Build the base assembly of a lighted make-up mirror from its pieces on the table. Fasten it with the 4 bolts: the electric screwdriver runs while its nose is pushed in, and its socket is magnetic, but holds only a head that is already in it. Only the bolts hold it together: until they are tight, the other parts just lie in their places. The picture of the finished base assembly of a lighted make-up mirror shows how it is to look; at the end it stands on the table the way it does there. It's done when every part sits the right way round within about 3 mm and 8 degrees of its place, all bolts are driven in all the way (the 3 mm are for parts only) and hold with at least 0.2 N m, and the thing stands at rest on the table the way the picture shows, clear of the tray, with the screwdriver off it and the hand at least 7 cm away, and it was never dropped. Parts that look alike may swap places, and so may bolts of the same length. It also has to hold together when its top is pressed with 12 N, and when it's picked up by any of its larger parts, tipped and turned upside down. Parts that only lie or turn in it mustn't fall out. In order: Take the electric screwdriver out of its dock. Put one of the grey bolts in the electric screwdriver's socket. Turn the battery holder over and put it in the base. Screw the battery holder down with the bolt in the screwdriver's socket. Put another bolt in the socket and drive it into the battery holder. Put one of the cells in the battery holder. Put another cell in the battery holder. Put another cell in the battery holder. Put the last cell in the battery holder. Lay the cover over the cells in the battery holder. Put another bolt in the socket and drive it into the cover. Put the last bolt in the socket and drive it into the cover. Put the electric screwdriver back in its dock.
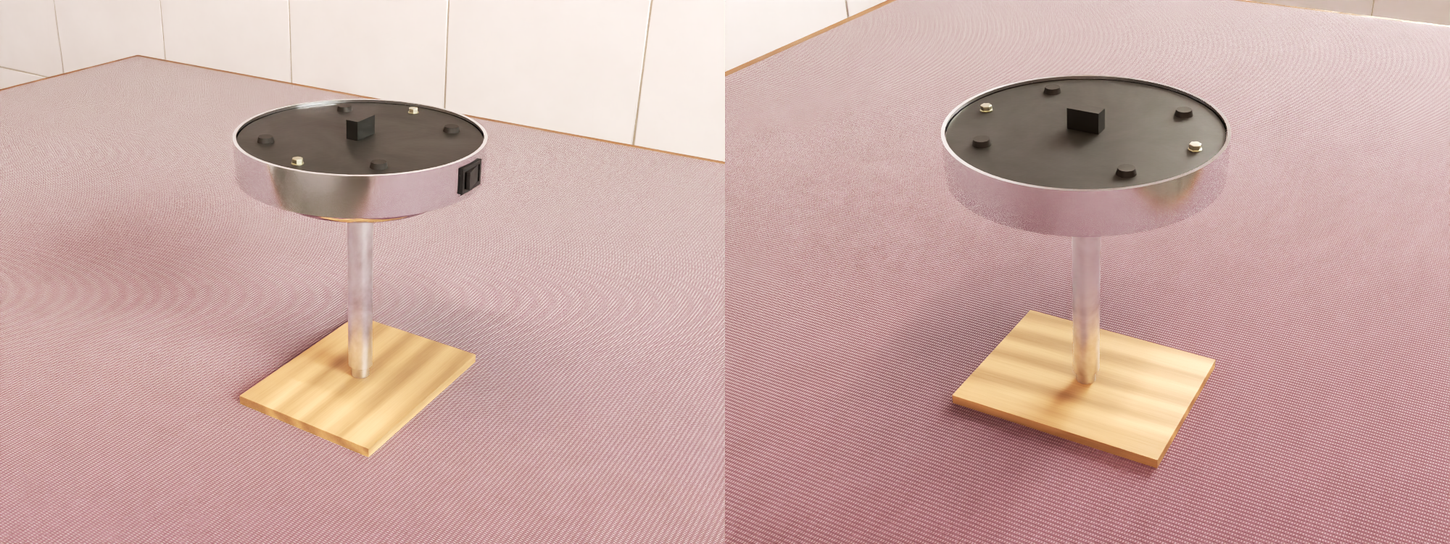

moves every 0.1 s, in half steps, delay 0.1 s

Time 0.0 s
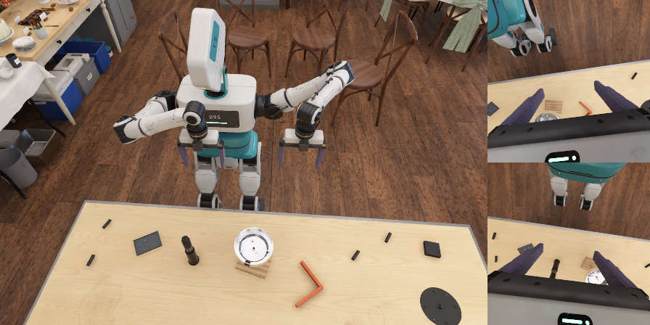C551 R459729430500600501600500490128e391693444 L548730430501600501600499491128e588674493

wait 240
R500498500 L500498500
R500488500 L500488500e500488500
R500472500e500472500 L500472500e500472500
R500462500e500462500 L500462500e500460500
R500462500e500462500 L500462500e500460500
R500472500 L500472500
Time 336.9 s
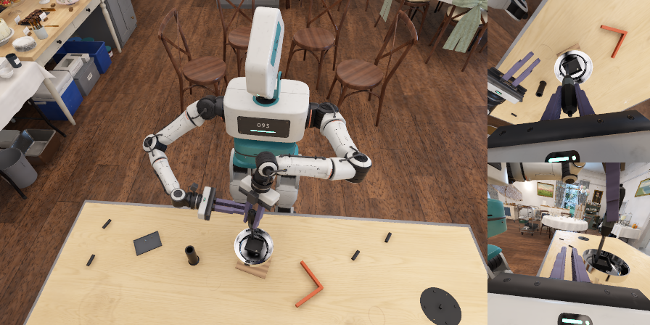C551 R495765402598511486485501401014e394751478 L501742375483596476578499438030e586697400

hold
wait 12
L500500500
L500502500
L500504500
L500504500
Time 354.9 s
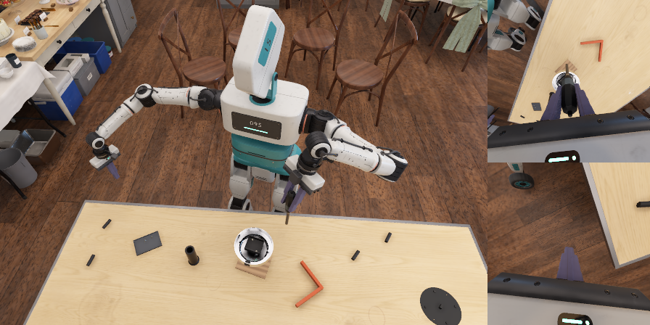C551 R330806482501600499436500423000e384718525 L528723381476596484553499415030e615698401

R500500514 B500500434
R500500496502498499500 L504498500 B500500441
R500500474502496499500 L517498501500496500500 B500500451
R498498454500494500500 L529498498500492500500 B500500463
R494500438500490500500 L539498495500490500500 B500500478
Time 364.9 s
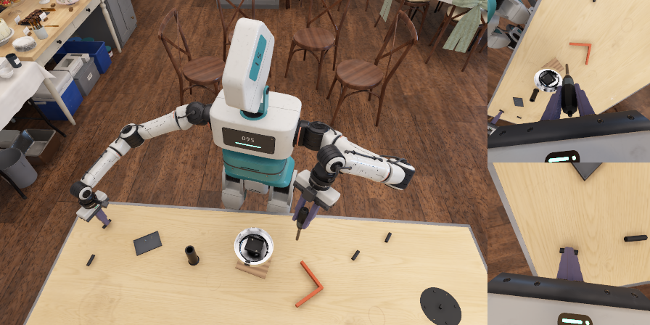C551 R333815415501600499455500411000e375733476 L541723365479596479569499428030e619700395

hold
hold
hold
hold
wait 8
R497502502
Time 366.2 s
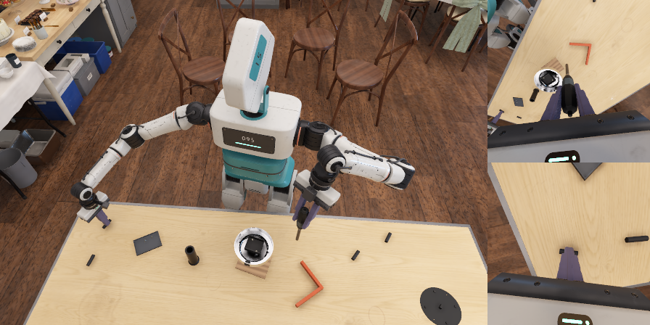C551 R333816414501600499454500411000e375733476 L541723365479595479569499428030e619700395

R492502505
R487502506
R485502507
R485502507
R485502507
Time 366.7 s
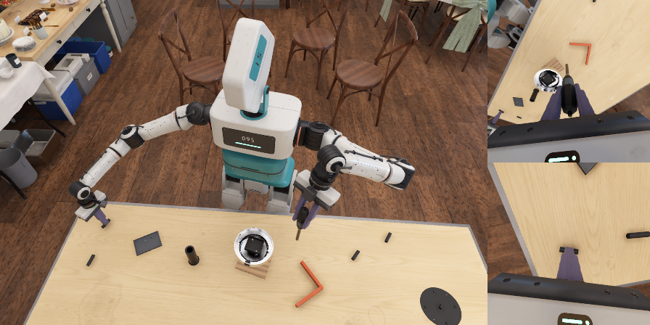C551 R330816416501600499454500411000e375733475 L541723365479595479569499428030e619700395

R487496506
R492486503
R493480507500500500500
R492486517
R491496520
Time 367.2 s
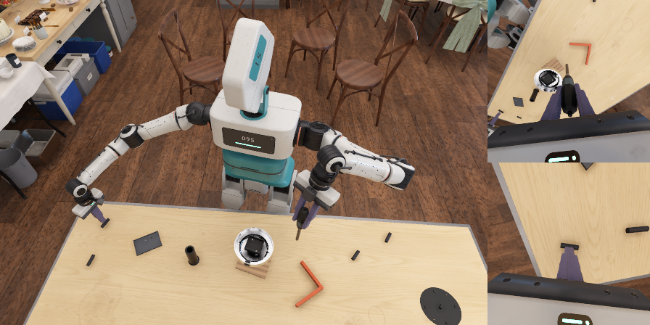C551 R328813418501600499455500411000e375732475 L541723365479596479569499428030e619700395

R493498519
R496498512
hold
hold
hold
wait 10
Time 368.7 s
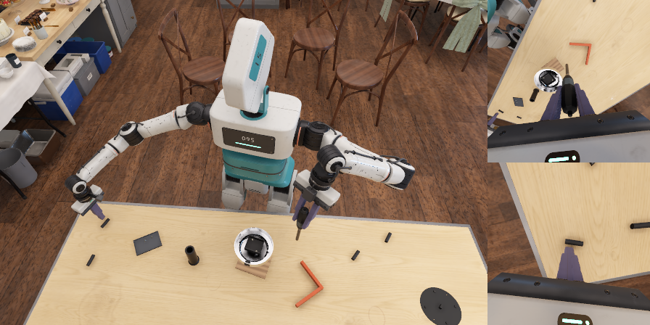C551 R326812421501600499455500411000e375731478 L541723365479596479569499428030e619700395

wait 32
R508504490
R518506477
R521508473
R517508478
R510510486
R504512495
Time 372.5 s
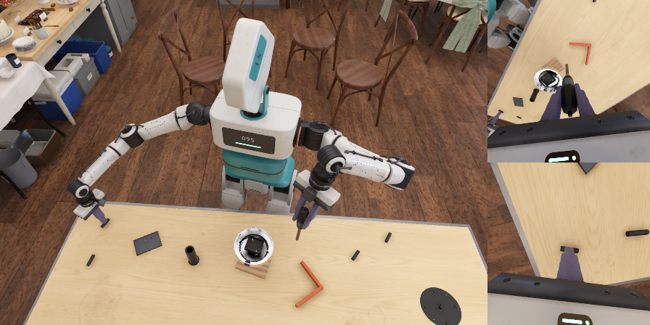C551 R330814416501600499455500411000e375733475 L541723365479596479569499428030e619700395

R495510503
R487504506
R485504507
R485504507
R484504508
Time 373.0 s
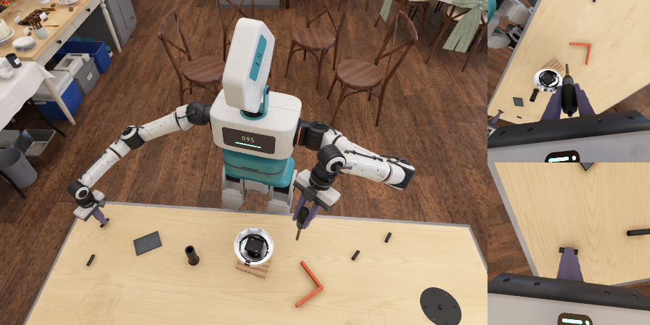C551 R329816416501600499455500411000e376733474 L541723365479595479569499428030e619700395

R484502508
R489494505
R497484502
R496482509
R494490520
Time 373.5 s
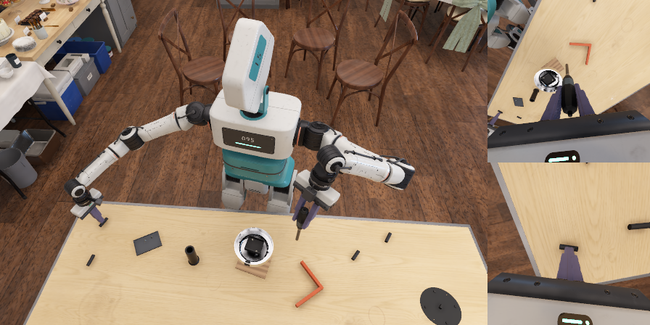C551 R326814418501600499455500411000e376733473 L541723365479596479569499428030e619700395

R493498523 L500498500
R494500518
R496498509
R498498504
hold
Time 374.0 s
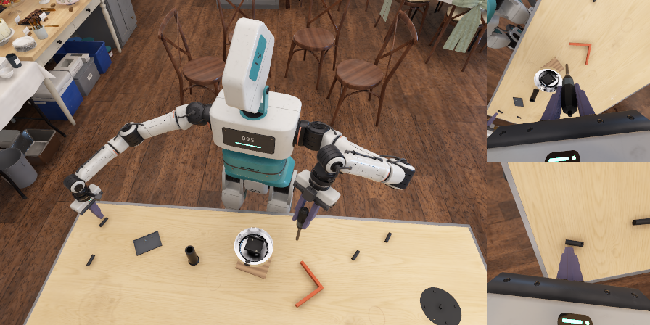C551 R324813422501600499455500411000e375731477 L541723365479596479569499428030e619700395

hold
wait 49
R502502496
R512506485
R522508475
R522506475
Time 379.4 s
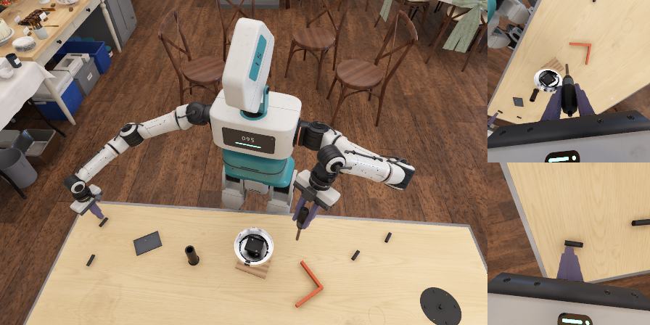C551 R325813421501600499454500411000e375732476 L541723365479596479569499428030e619700395

R518506479
R510512486
R501514494
R490508504
R484504508
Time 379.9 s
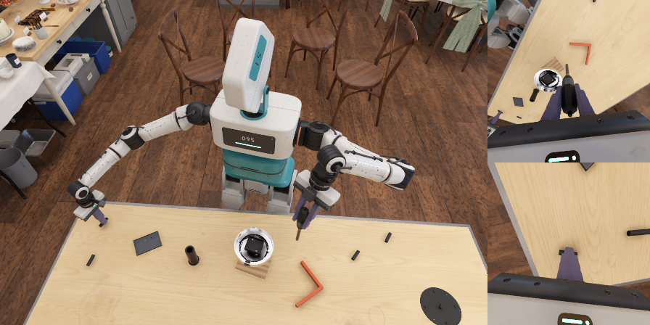C551 R329816416501600499455500411000e376734474 L541723365479595479569499428030e619700395

R480504510
R482504509
R483504511
R483504511
R481504512
